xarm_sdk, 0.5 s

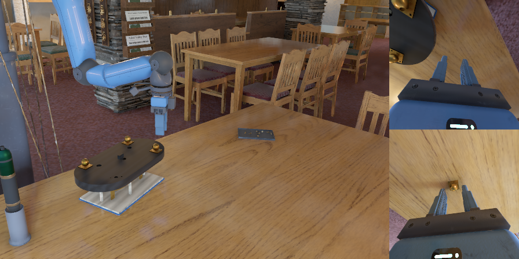R 577 -389 52, 0 1 -100, 96 -27 0, 38. L 444 340 118, 1 -1 -100, -64 77 -1, 34. Base. Camera 1306 -345 573, -66 65 -38, 69 72 3
right.set_servo_cartesian([577.2, -389.5, 51.7, -179.8, -0.7, 74.5])
right.set_gripper_position(340)
left.set_servo_cartesian([443.8, 339.9, 117.8, -179.4, 0.0, -140.1])
left.set_gripper_position(308)
base.move(0.0, 0.0, 0.0)

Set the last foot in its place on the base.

right.set_servo_cartesian([576.2, -387.7, 20.6, -180.1, -1.1, 74.0])
right.set_gripper_position(286)
left.set_servo_cartesian([443.9, 339.9, 117.8, -179.4, 0.0, -140.1])
base.move(0.0, -0.1, 0.0)
